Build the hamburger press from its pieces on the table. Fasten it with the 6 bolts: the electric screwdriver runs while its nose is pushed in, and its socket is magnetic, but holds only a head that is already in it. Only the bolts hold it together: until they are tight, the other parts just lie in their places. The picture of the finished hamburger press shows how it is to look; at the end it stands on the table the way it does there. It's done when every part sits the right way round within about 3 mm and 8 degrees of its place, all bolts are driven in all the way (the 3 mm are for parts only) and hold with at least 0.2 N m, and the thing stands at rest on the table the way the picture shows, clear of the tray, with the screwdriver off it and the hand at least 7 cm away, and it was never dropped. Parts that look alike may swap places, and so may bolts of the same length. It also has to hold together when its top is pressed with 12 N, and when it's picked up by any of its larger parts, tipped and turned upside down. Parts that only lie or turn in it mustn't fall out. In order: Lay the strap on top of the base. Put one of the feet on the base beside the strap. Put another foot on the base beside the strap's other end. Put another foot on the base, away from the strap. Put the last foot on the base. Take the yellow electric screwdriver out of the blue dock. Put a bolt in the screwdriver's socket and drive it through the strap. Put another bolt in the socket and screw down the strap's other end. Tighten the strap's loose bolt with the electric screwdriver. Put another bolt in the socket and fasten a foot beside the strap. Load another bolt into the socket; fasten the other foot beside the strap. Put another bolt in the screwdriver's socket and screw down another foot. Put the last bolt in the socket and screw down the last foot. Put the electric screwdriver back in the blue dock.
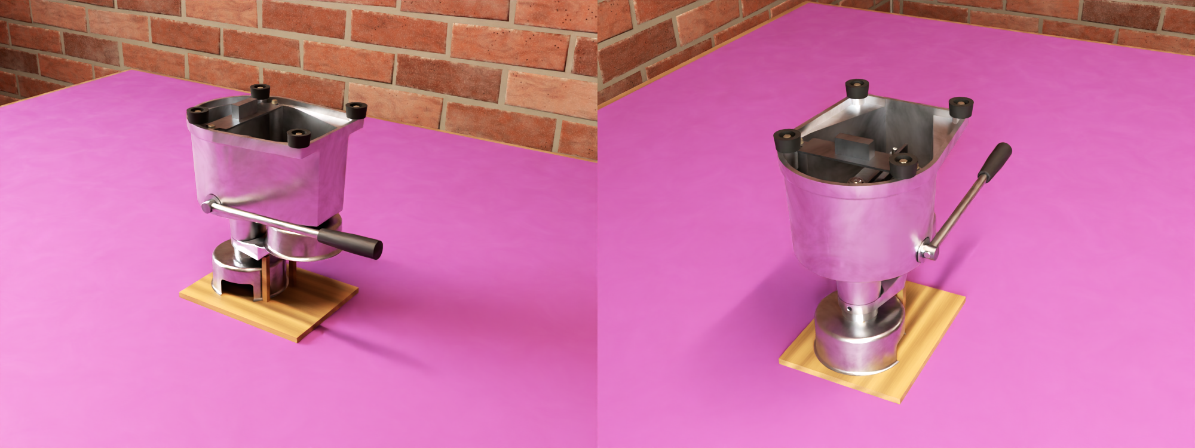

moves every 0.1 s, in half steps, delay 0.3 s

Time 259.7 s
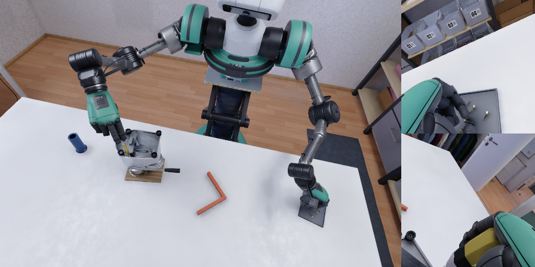C553 R446635350505599487543486411026t515523624i524565625m507564625r490543556l478542551e434637446 L618705321498598481400499505001t518465606i518441608m507457574r490460566l479461560e639660404

R500502500e513520488
R500498500
R502492501
R500484500t503528491
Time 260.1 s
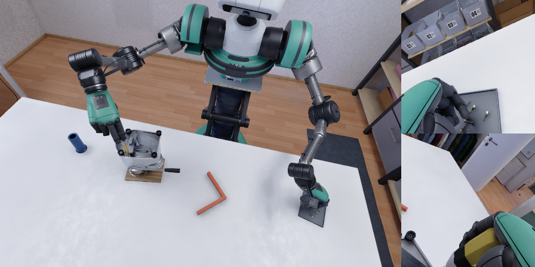C553 R446635350505599487543486411026t515523624i524565625m507564625r490543556l478542551e434637446 L618705321498598481400499505001t518465606i518441608m507457574r490460566l479461560e639660404

R499474502
R499466502m499489495
R499462502
R500468500
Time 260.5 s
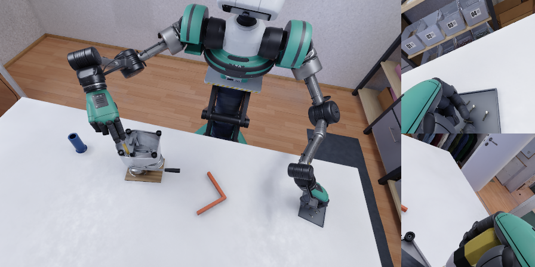C553 R446633350505599487543486411026t516523624i524565625m507564625r490543556l478542551e435638444 L618705321498598481400499505001t518465606i518441608m507457574r490460566l479461560e639660404

R500476500
hold
hold
hold
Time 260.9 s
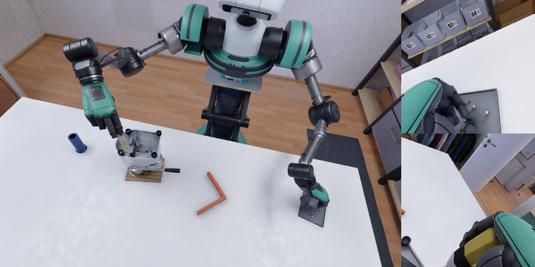C553 R446627350505599487543486411026t516523624i523565625m506564625r490543556l478542551e436635441 L618705321498598481400499505001t518465606i518441608m507457574r490460566l479461560e639660404

hold
Rt502528491
hold
hold
hold
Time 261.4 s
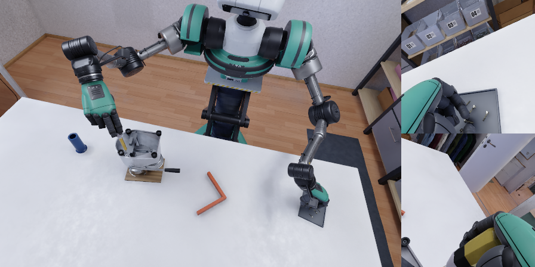C553 R446626350505599487543486411026t516523624i523565625m506564625r490543556l478542551e436635441 L618705321498598481400499505001t518465606i518441608m507457574r490460566l479461560e639660404

hold
hold
hold
hold
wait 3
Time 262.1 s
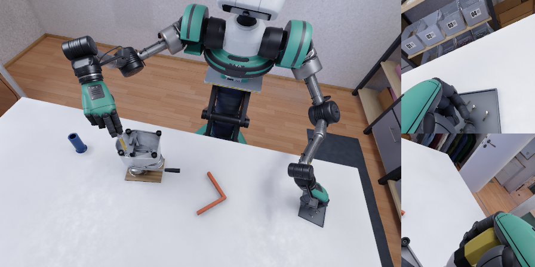C553 R446626350505599487543486411026t515523624i523565625m506564625r490543556l478542551e436635441 L618705321498598481400499505001t518465606i518441608m507457574r490460566l479461560e639660404

hold
hold
hold
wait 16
Rt502528491
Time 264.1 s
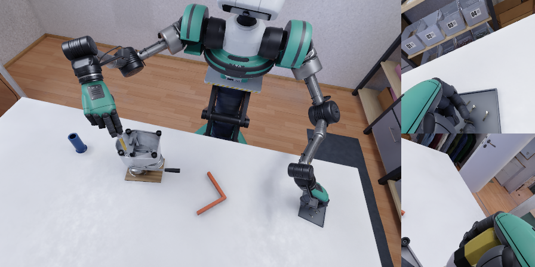C553 R446626350505599487543486411026t515523624i523565625m506564625r490543556l478542551e436635441 L618705321498598481400499505001t518465606i518441608m507457574r490460566l479461560e639660404

hold
hold
hold
hold
hold
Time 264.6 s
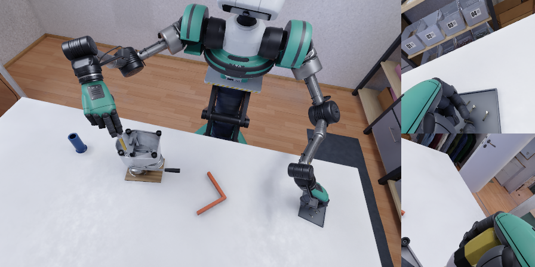C553 R446626350505599487543486411026t514523624i523565625m506565625r490543556l478542551e436635441 L618705321498598481400499505001t518465606i518441608m507457574r490460566l479461560e639660404

hold
Rt503528491
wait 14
Rm500489496
Rt504528491
hold
Ri498484494
hold
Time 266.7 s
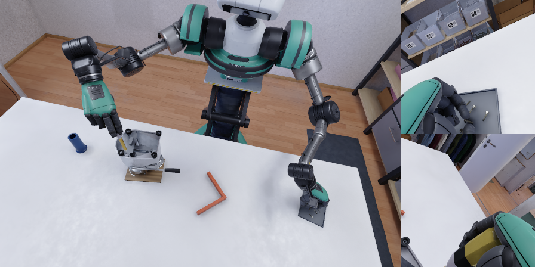C553 R446626350505599487543486411026t514524624i523565625m506565625r490543556l478542551e436635441 L618705321498598481400499505001t518465606i518441608m507457574r490460566l479461560e639660404

hold
hold
hold
hold
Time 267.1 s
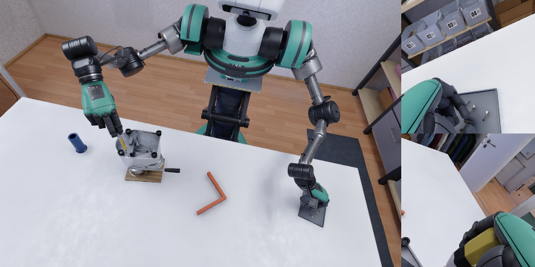C553 R446626350505599487543486411026t515523624i524565625m506565625r490543556l478542551e436635441 L618705321498598481400499505001t518465606i518441608m507457574r490460566l479461560e639660404

hold
hold
hold
hold
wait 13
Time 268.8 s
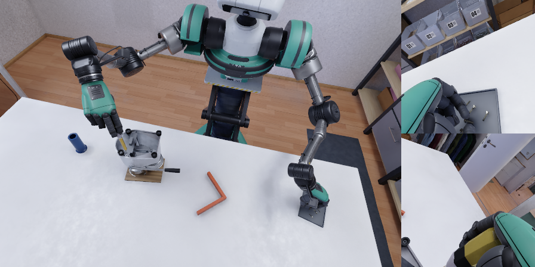C553 R446626350505599487543486411026t515523624i524565625m506565625r490543556l478542551e436635441 L618705321498598481400499505001t518465606i518441608m507457574r490460566l479461560e639660404

hold
hold
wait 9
R501490503 L501492503
R501482503 L501482503
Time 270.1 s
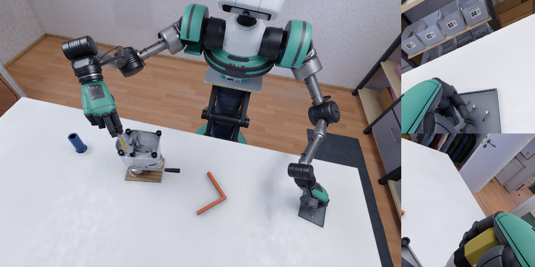C553 R446626350505599487543486411026t515523624i524565625m506565625r490543556l478542551e436635441 L618705321498598481400499505001t518465606i518441608m507457574r490460566l479461560e639660404

R487476510 L497466503500506500500
R471476521 L490450505501512498500t500502500i500499500
R448480536 L477450508499522497500t500503500i500498500
R434490549 L468460511499532497500i500498500
R426496557m500488495 L463468513501538496500
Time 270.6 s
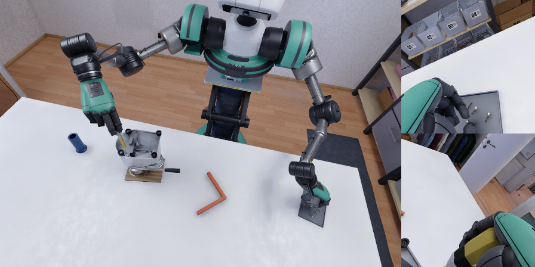C553 R445624351505599487544486411026t515523624i524565625m506565625r490543556l478542551e436633440 L618701321498598481400499507001t518465606i518441608m507457574r490460566l479461560e639659404

R422494562 L461468513501538496500
R423492560 L462470511499538497500
R425492555m499489495 L464472510499538497500
R434494548t504528491 L465474512501538496500e518482503
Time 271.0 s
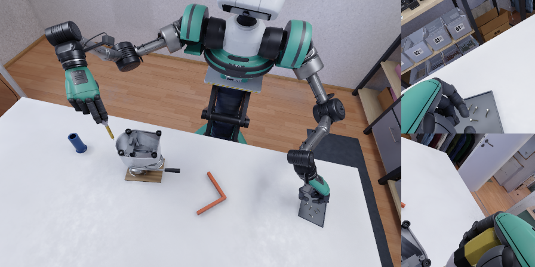C553 R435622358505599487543486411026t515523624i524565625m506565625r490543556l478542551e432632447 L613693322497598481403501524005t518468606i518439608m507457574r490460566l479461560e643657404

R446494539 L465472512501538496500
R463494529 L465472512499538497500
R478496519 L464474510499538497500t500501500i500498500
R487496510 L464474510499540497500t500502500
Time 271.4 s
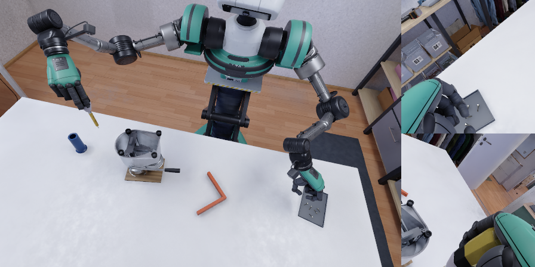C553 R417621371505599486543486411026t515523624i524565625m506564625r490543556l478542551e428630455 L604687325494598483415504552005t518468606i518439608m507457574r490460566l479461560e646655405

L464474510501540498500
L463474512501538498500
L463474512499538497500
L463474512500538496500
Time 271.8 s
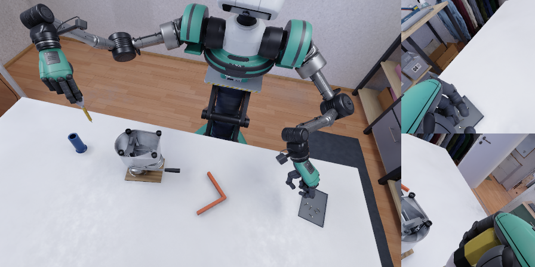C553 R411620376505599487543486411026t515523624i524565625m506564625r490543556l478542551e428629457 L596681328492598484433507574007t518469606i518437608m507457574r490460566l479461560e649652406

L465474512501538496500
L464474510501538498500
L462472509499538497500
L463472507499538497500e505484493
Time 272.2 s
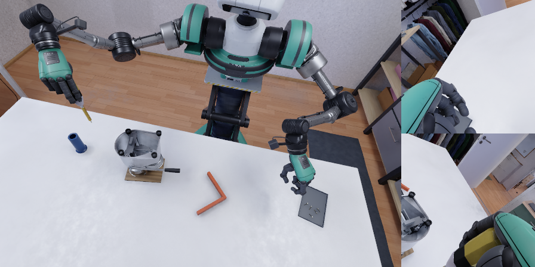C553 R411621376505599487543486411026t515523624i524565625m506564625r490543556l478542551e428629457 L588676330491599487456508589008t518470606i518437608m507457574r490460566l479461560e651650406

L464474510499538497500
L464476510499538497500
L463476513501538498500t500501500i499499500
L463476513501538498500t500502500i499498500
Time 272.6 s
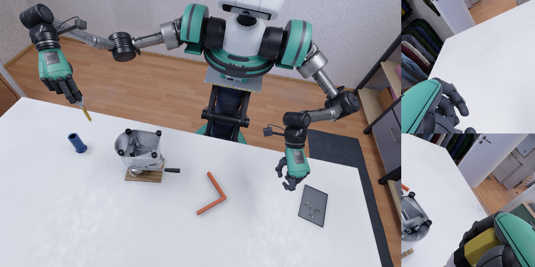C553 R411620376505599487543486411026t515523624i524565625m506564625r490543556l478542551e428629457 L581671332490599489479509597008t518470606i518437608m507457574r490460566l479461560e651648405

L463476513501540498500
L463476512499540497500
L464478510500538496500
L465482508500538496500
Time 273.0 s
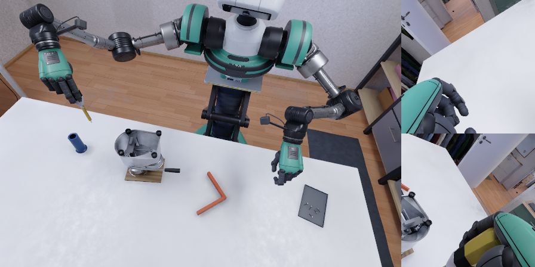C553 R411620376505599487543486411026t515523624i524565625m506564625r490543556l478542551e428629457 L572666335490599492510509599009t518471606i518436608m507457574r490460566l479461560e651646403

L465482508501538498500
L466480510501538498500
L465480512499538497500
L465480514499538497500
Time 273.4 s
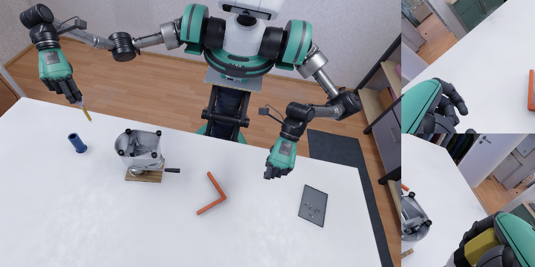C553 R411620376505599487543486411026t515523624i524565625m506564625r490543556l478542551e428629457 L565661337491599494538508592011t518471606i517435608m507457574r490460566l479461560e649645401

L463480513501538498500t500501501i500499500
L462480511501538496500t500502501i500498500
L461482513500538496500
L459482512499538497500
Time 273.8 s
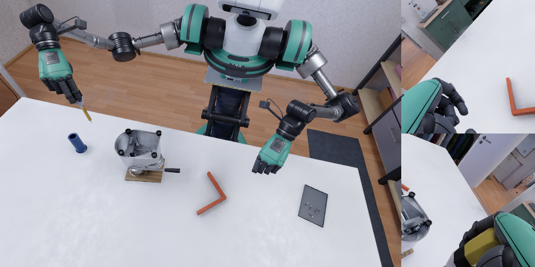C553 R411620376505599487543486411026t515523624i524565625m506564625r490543556l478542551e428629457 L557657339492600497562507578011t518471606i517435608m507457574r490460566l479461560e645644397

L459484512501538498500
L460486510501538498500
Rt503529490 L462486511499538497500
L463486512500538496500
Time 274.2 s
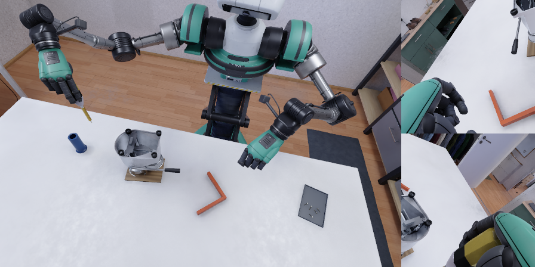C553 R411621376505599487543486411026t515523624i524565625m506564625r490543556l478542551e428629457 L549654341495600498581505558014t518473607i517433608m507457574r490460566l479461560e638643392

L465486512500538496500
Rt503528491 L465488512499538497500
L463488512501538498500i500499500
L463486512501538498500t499502500i499498500
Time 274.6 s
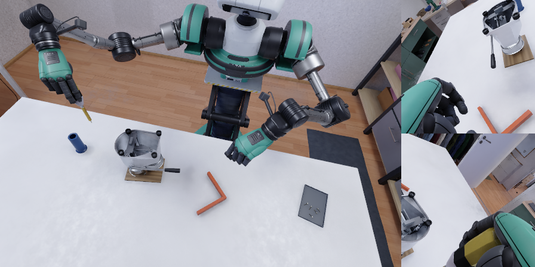C553 R411620376505599487543486411026t515524624i524565625m506564625r490543556l478542551e428629457 L541651344497600500594503534014t518473607i517433608m507457574r490460566l479461560e630641388

Ri497484494 L463486513500538496500
L463488513500538496500i500499500
L462488515499538497500
L465490514499538497500
